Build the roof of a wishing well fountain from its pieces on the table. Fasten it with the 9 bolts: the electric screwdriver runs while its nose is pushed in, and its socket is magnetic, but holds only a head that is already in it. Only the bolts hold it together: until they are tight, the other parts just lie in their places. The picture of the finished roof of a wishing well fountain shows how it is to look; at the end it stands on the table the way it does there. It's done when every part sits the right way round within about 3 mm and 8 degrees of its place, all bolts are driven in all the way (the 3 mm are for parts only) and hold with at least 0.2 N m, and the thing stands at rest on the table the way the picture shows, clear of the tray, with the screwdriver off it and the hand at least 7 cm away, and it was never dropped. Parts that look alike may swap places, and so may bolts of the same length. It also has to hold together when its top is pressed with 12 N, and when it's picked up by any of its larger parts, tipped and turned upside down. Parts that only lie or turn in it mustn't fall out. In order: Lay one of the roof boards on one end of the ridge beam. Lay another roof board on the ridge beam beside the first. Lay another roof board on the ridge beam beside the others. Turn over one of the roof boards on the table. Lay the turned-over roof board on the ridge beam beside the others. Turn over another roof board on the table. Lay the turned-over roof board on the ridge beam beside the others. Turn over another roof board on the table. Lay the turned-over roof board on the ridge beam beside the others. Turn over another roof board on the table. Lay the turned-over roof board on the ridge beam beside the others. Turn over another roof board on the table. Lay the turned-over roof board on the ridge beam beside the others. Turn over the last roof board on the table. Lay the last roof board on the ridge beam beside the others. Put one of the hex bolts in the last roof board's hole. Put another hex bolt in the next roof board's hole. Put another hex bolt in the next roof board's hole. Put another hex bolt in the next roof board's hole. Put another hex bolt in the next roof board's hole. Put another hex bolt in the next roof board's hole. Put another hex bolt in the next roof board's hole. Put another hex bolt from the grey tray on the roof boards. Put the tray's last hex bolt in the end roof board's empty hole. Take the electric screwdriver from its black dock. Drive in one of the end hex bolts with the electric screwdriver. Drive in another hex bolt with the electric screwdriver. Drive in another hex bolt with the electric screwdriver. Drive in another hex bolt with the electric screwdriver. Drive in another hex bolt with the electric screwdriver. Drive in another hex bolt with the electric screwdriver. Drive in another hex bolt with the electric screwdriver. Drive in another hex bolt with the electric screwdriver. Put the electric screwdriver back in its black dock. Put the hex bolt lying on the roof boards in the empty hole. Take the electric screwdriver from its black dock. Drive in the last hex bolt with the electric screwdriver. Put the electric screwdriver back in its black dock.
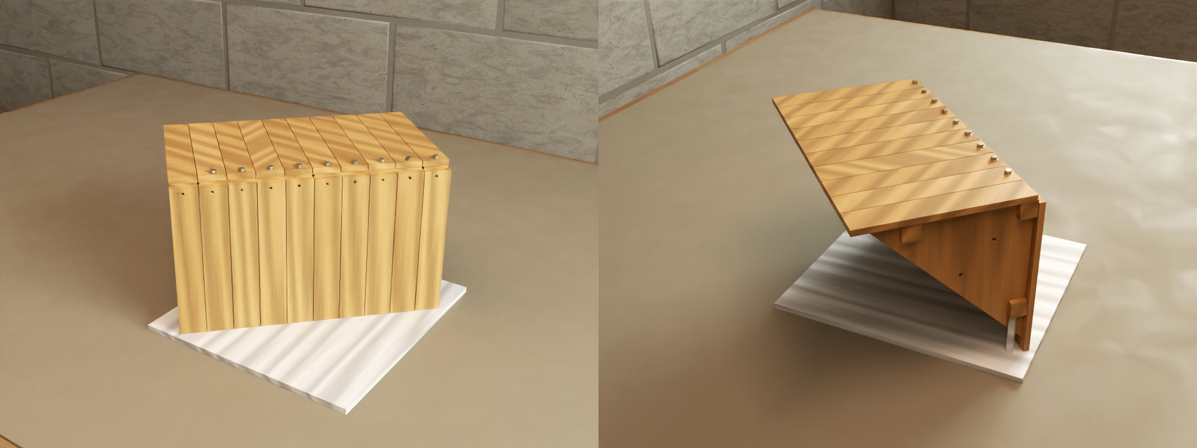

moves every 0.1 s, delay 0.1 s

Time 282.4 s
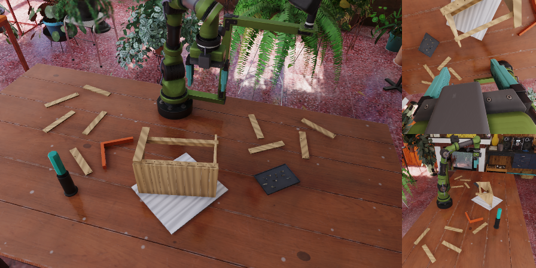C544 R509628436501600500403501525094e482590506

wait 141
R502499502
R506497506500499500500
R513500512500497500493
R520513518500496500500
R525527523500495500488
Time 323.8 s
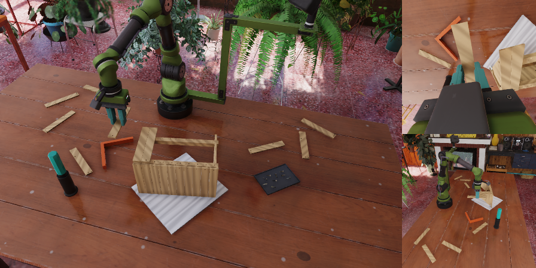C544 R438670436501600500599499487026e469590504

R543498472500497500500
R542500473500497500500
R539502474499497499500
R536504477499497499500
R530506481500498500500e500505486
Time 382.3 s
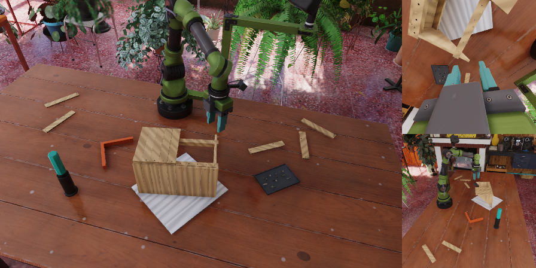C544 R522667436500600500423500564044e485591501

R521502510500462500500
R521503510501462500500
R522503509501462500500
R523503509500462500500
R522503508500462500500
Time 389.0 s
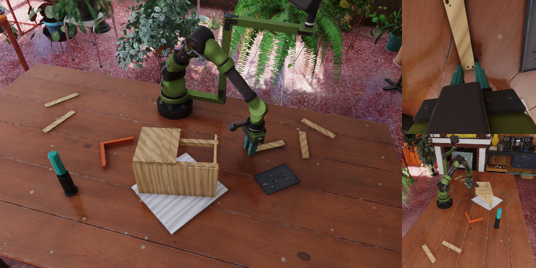C544 R558713453494600500530502404027e506608479

R504459518499519522500e523500517
R507460525501525524500e524511503
R508465528504528524500e523522490
R509470529506530524500e523530484
R509474530508531523500e522533483
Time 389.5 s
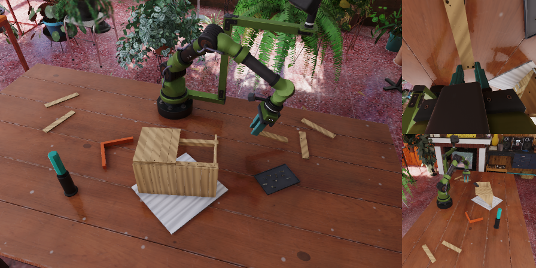C544 R560694465458590511489507401027e517615480

R509477532510531521500e519532485
R510479532511532519500
R511482532512533517500e508521490
R512484532514533515500e498518484
R512486530517532513500
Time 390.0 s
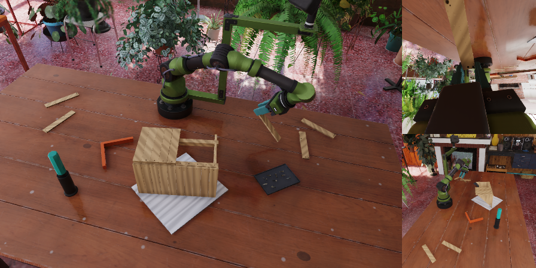C544 R565682482448566554433508426027e523628474

R511487530518531511500
R511488530519531510500
R511490530519531510500
R511493529520530508500
R512496528520531505500
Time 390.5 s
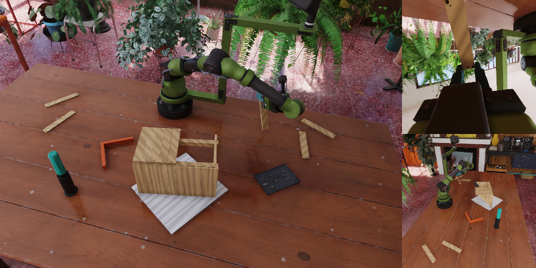C544 R570676499480531593403506477027e516624471

R512500527520532502500
R509504522519531500500
R503509507517524498500
R497512490514516498500
R491512478508508499500
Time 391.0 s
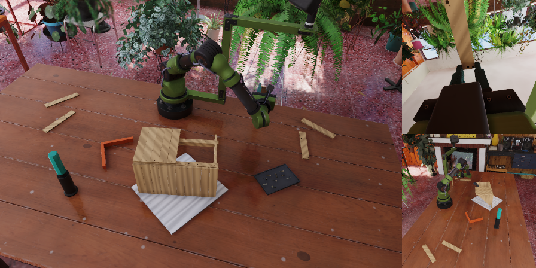C544 R574678507528497596404501528027e510622468

R487511470501503500500
R486512466492500503500
R486515466483499507500
R487519468474500510500
R487523469468500512500
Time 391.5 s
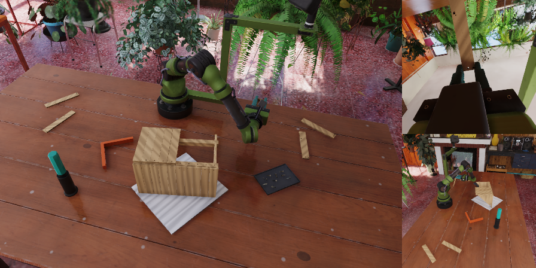C544 R568684490532510594405500533027e505620466

R488527471465499514500
R489528474464500515500
R491530478463500514500
R492533480464500514500
R493535483464500515500e506484525
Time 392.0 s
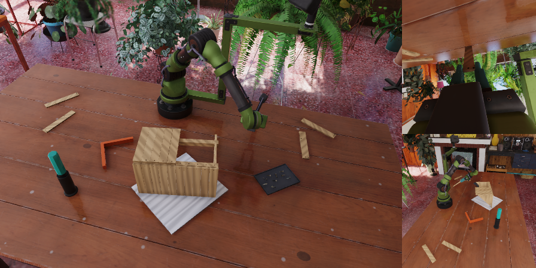C544 R563699476523572566405500532027e507608481

R493536486464500515500e503489519
R495533490467500513500e506493517
R497528493470499511500e512496517
R499521496477499509500e514499514
R500514498484500506511e511501509
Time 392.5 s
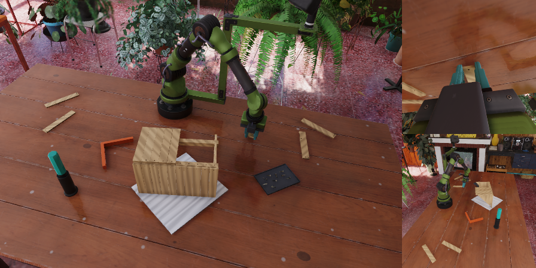C544 R560717470504599512405500532027e511604490

R500508499491501503500
hold
hold
R500498501
R501490503e493496501
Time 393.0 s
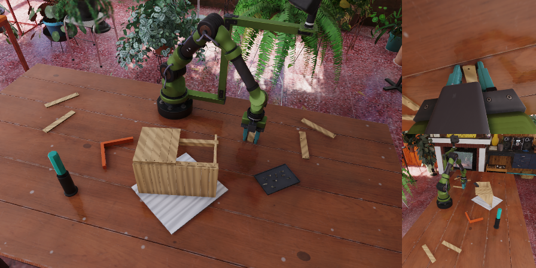C544 R560719470500600500406500533038e513605492

R503481507500500500503e488492502
R507480517e489492505
R511483528e493493506
R513487532e495495505
R512491530500500500503e497498502
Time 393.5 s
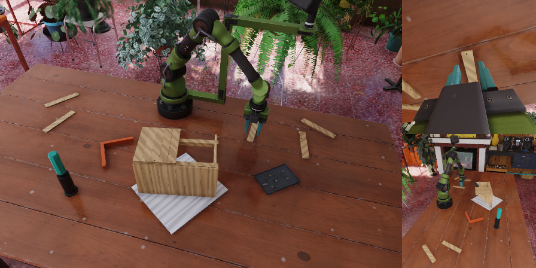C544 R563711479500600500406500533041e508601494

R509494524e498500499
R506496517
R503498509
hold
hold
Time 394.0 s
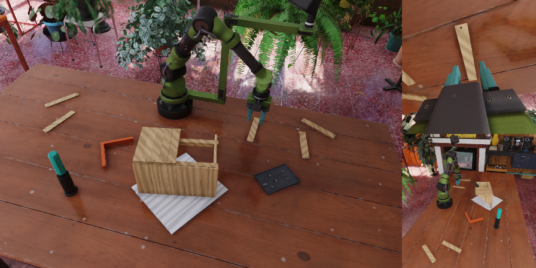C544 R566708489500600500406500533044e508601495

hold
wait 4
R500502500500500500497
R501511500500500500507e503506490
R501521501500499500504e507512483
R501524501e509514482
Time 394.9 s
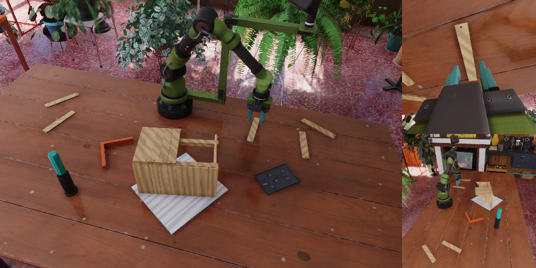C544 R567712489500600500405500533041e510603491

R502521500500500500500e508513485
R501513500
hold
hold
R500500500500500500484
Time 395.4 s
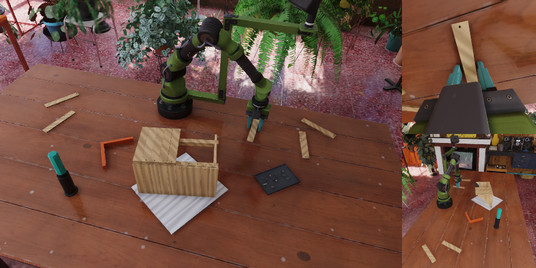C544 R567719489499600500405499532038e512607487

hold
R500500500500500500492
hold
hold
R500500500500500500504
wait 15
R500491498e493498497
R500477495
R499465488
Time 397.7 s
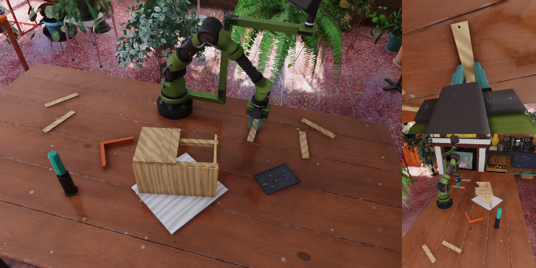C544 R567716488500600500405499532026e509605487

R499458481
R499456475
R498458472
R494459469
R490459468500499500500
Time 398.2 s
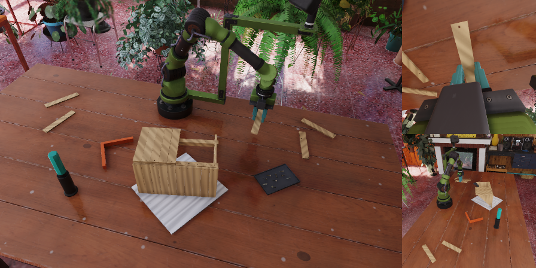C544 R567694476500600500405500532026e499599490

R483462469500498500500
R476466469500497500500
R468470470500497501500
R462474472500496501500
R457479474500496500500
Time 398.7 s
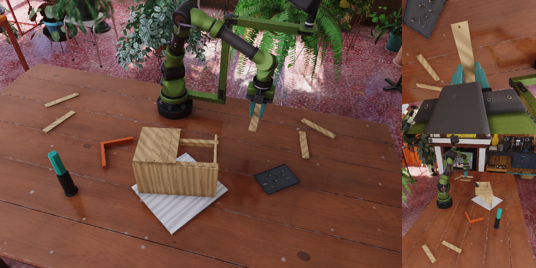C544 R553673457500600501404500527026e489594494

R454483476500495500500
R453487477500495501500
R454490477500495501500
R454493477500495501500
R452495477500495501500
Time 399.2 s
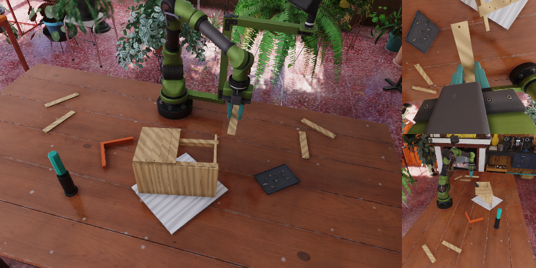C544 R531667445501600501402501519026e480591501

R451499477500495500500
R451503477500495500500
R453506478500495501500
R456507478499496501500e486503490
R458509478499496500500
